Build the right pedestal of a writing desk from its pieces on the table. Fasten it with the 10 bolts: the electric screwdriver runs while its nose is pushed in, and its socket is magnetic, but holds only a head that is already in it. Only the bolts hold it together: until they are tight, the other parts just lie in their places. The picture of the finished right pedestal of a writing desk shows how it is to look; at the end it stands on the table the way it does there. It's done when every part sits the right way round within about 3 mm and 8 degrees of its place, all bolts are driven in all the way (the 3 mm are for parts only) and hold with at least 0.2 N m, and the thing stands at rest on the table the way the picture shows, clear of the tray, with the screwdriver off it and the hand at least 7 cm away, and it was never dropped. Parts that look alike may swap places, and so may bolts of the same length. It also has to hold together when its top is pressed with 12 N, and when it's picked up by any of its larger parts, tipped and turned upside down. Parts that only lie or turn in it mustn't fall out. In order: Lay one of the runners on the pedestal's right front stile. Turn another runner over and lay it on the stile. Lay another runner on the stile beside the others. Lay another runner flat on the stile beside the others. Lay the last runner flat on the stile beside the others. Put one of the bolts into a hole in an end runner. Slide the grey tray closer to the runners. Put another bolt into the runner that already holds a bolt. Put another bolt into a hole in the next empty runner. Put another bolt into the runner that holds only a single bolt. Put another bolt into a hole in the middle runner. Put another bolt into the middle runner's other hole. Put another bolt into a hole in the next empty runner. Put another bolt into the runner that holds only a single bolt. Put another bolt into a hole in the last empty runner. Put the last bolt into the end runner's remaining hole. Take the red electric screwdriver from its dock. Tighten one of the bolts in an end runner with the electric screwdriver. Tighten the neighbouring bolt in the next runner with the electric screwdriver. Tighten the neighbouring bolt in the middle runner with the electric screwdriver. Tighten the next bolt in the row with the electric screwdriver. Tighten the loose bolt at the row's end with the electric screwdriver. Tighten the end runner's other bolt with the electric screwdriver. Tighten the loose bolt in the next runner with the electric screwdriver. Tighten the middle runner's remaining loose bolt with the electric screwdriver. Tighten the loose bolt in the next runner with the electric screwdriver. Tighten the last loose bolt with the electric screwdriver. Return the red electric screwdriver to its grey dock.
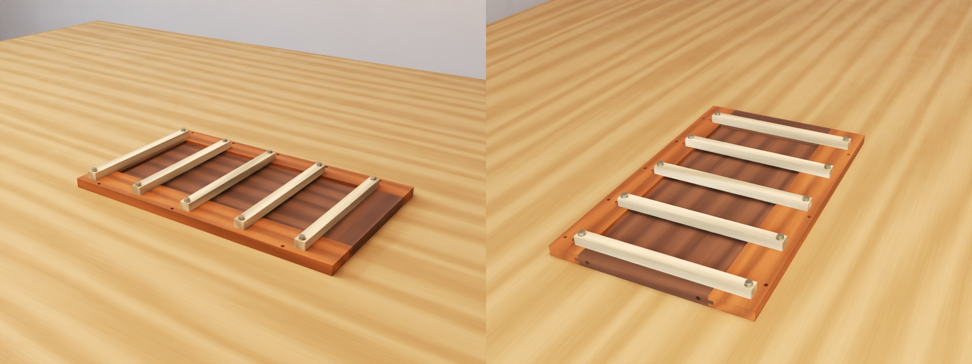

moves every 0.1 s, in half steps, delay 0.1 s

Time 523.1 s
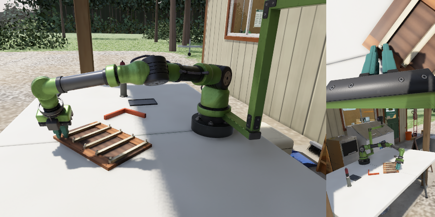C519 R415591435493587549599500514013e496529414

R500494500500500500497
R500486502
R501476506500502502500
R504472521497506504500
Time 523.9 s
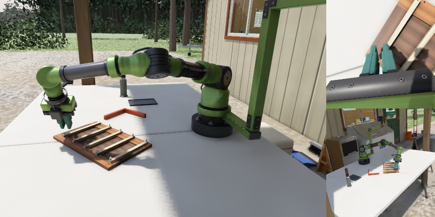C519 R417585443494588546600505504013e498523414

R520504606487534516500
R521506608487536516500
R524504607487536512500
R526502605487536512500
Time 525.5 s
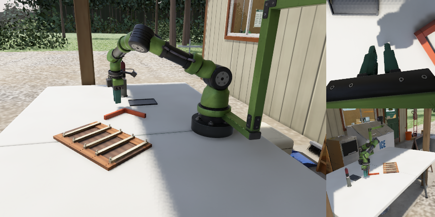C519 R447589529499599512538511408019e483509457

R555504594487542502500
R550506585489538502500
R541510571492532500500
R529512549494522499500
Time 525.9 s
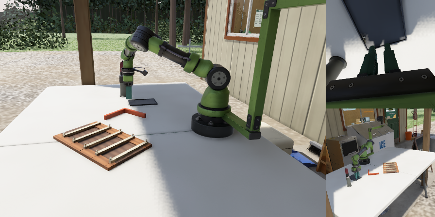C519 R459590549500600503508503400019e483510477

R517510528496512499500
R508506512
R504502503500502500500
R500500500
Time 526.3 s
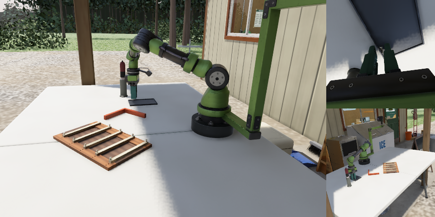C519 R463592556500600499497499400019e484513485

hold
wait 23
R500500500500500500496
R500502498
R500502498502500500496
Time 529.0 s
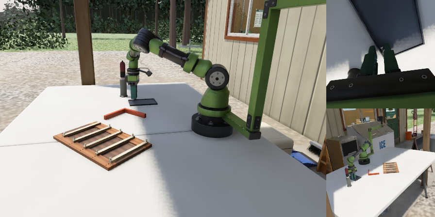C519 R463592556500600499497499400019e484513485

R500504498
R500504498
R500506498500500500496
R500506500
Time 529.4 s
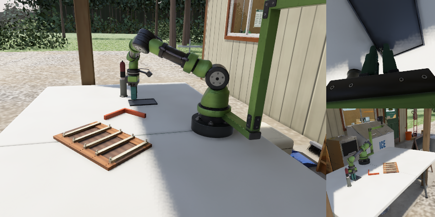C519 R463593556500600500497500400015e483513484

R500508500
R500508500500500498506
R500508500
R500506500500500500497
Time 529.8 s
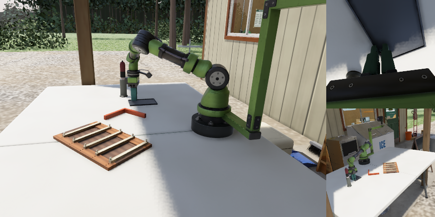C519 R463594556501600500497500400010e483514484

hold
R500500498500500500497
hold
hold
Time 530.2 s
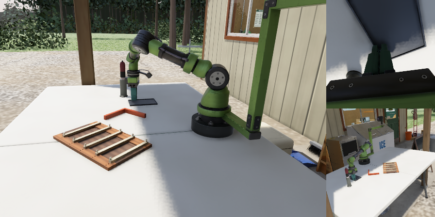C519 R463594555500600501497501400006e483514484

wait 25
R500500498
R504500493500498500500
R507500483500482500500
R511500476500462500500
R511500476500454500500
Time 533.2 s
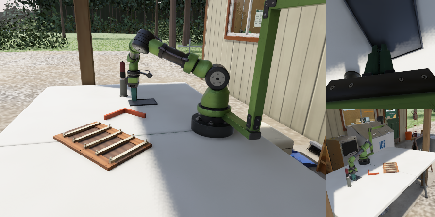C519 R464594554501600501502501400006e483513482

R510500482500458498500
R504500491500472498500
hold
R500500500
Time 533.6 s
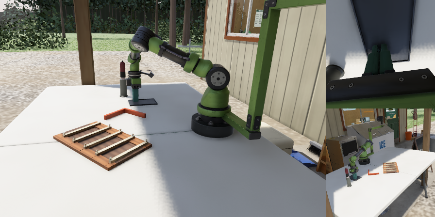C519 R466594550501600501530501405006e483511478

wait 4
R500500500500500500505
hold
hold
hold
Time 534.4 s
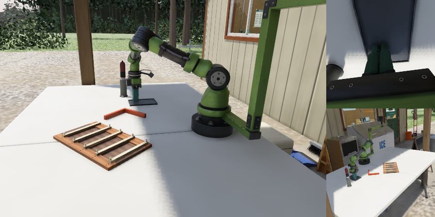C519 R466594550501600501531501405011e483511478

R500498500
R500494500
R500490500500500500509
R498486500
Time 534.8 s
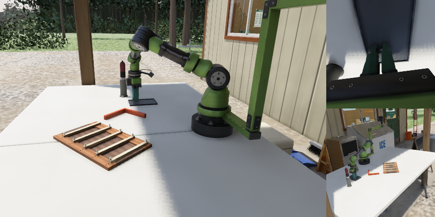C519 R466594550501600501531501405018e483510478

R498484500
hold
hold
R500500500
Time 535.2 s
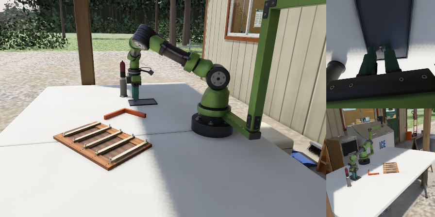C519 R466591550501600501531501405020e484509478

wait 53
R500500500500500502500
R500498498499500504500
R500498498496500509492
R498496500492498521500
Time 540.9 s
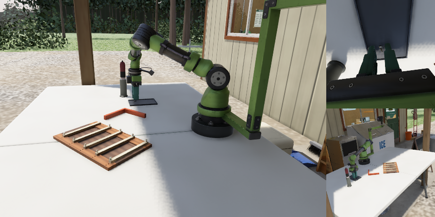C519 R466591550499600500531501405020e484508478

R498496500485498536500
R496496499479496553500
R496496499475496564500
R496494499474496568500e554478588
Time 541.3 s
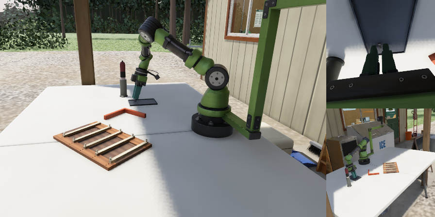C519 R465591549469594488533499406012e490502486

R494492499477496565500
R496494499483496554500
R498496500488498538500
R498500498494500521500
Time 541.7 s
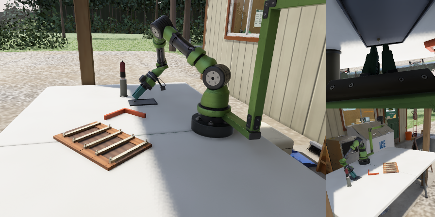C519 R464589549433570474536500407012e500499503

R500502498496500507500
hold
hold
hold
hold
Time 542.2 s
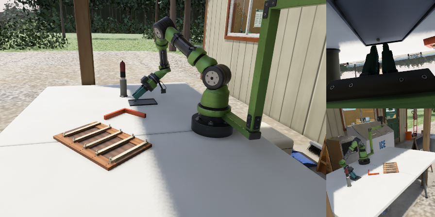C519 R464589549429565472536500407012e503500507

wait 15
R498502500
R498504502
R498506502500498502500
R500506502
R500508500500500500500
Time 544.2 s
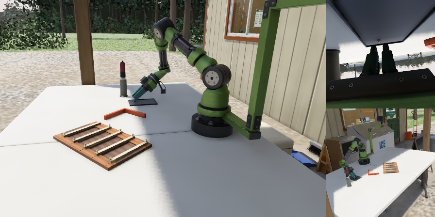C519 R464590549429565472537500407012e502501508

R500508500
R500508500
R500508500
R500510500
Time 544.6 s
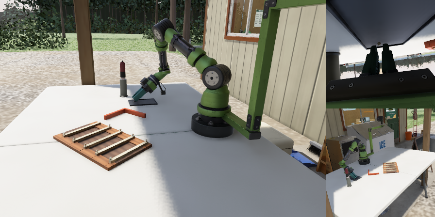C519 R464592549429565472537500407012e502502508

R500508500500500500488
R500500500
hold
hold
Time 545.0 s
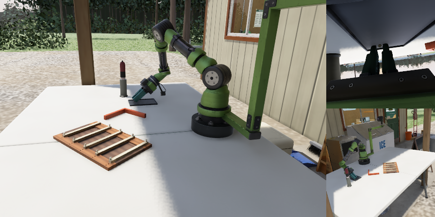C519 R464593549429564472537500407012e502503509

hold
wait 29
R500496500
R500490500
R498480498500504500500
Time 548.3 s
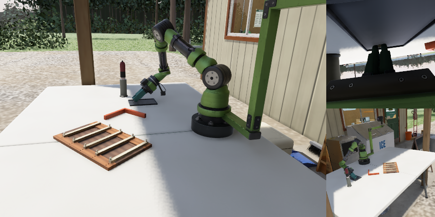C519 R464593549429565472537500407006e502503509

R496474491500508498500
R490474480501518496500
R484480466501532494500
R475488452501546494500
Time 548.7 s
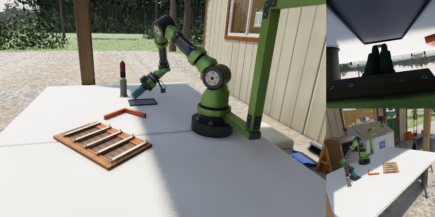C519 R463588547428566477530500405006e502497503

R469494443501558496500
R467498438502562500500e497456391
R472500437502562502500
R472500433500560502500
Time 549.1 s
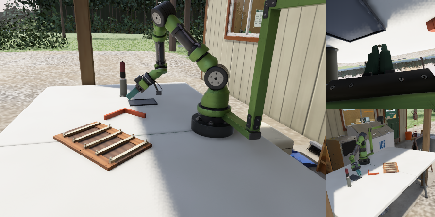C519 R456586535426567507491500400006e501487483

R473498431500560500500e507484381
R473496429498558500500
R475496430498556500500
R476498428489552494500
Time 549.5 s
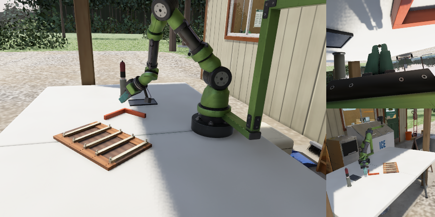C519 R451585521436567538449500414006e503483458

R476500428476548487500
R479502429462542478500
R483504429449538470500
R485500434442536464500
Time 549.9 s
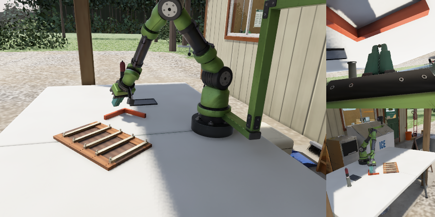C519 R446586506459579545422495438006e508482445

R483498431438536463500
R484500427433534466500
R484500426429530470500
R484500426425528475500
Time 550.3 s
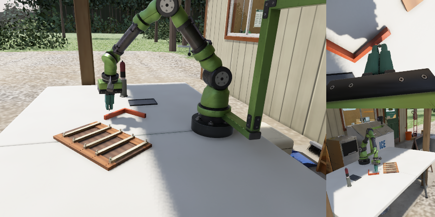C519 R443585490491599512407495464006e505481460

R485502430425526479500
R487506442436522483500
R490510455450516486500
R495512473467510491500
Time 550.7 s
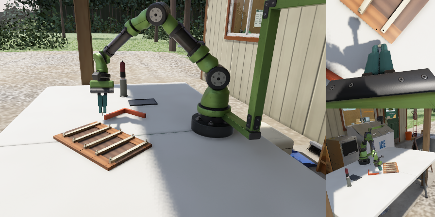C519 R439586475504592462401498484006e497489473

R498512489485506495500
R498508498
hold
R500500502500500500500
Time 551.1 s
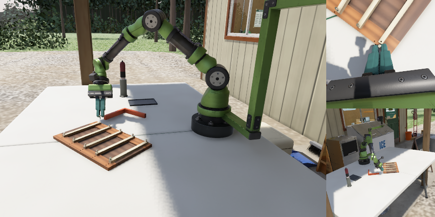C519 R438588471506585448401500489006e493494477

hold
hold
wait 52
R500500498
R500502492
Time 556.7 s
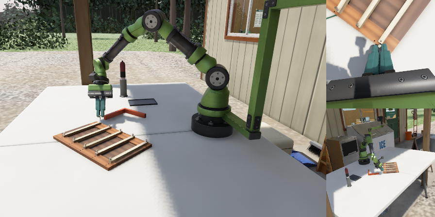C519 R438588472506585448401500489006e493494477

R500504488
R499504485
R499502485
R500504490498502500500
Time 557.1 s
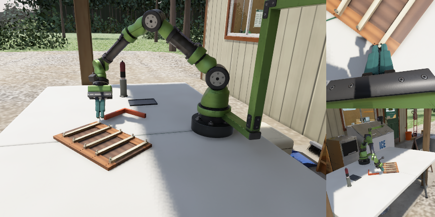C519 R438588469506585448401500489006e493494476

hold
R500504500500500500500
hold
hold
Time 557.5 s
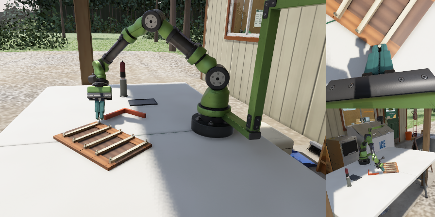C519 R438589468506585447401501489006e493494476

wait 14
R500500500496502499500
R500500502494504499500
R500502502494506501500
R500502502496506501500
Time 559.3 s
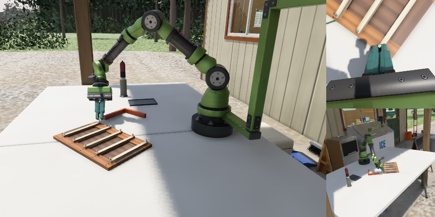C519 R438589468506584446400501491006e493494477

R500502500
R500502500
hold
R500502500
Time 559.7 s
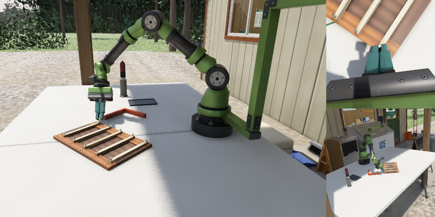C519 R438590468504583444400500493006e493494477

R500504500
R500504500
R500504500
hold
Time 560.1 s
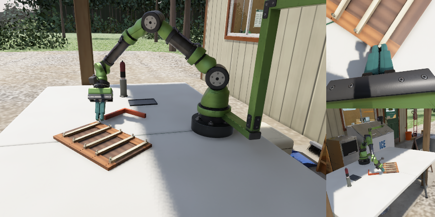C519 R438590468504583444400500493006e493495477

R500504500
R500504500
hold
hold
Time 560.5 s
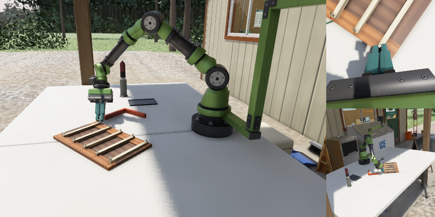C519 R438591468504583444400500493006e492495478

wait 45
R500500500498500500514
R500500500498500500507
hold
hold
hold
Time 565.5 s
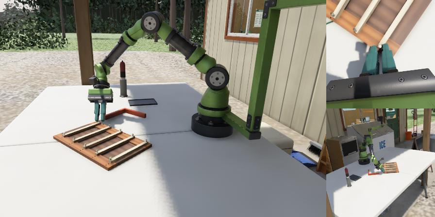C519 R438591468504582443400500493020e492495478

R500496500
R500490500
R500480502
R498472508502502500540
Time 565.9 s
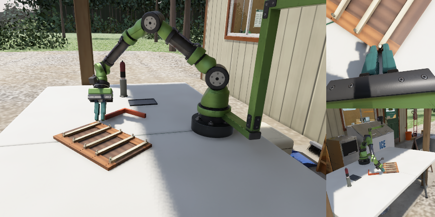C519 R438590468504582443400500493013e493495478

R492464521504508501540
R483460535504514501540
R471458553505522503540
R464458570505530503532
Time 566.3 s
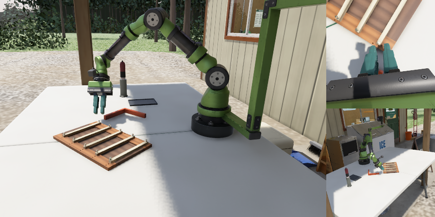C519 R436583473501583445400500499024e495492478

R459458582505534505500
R461460586505536505500
R460460588503536507500
R460462590502536509500
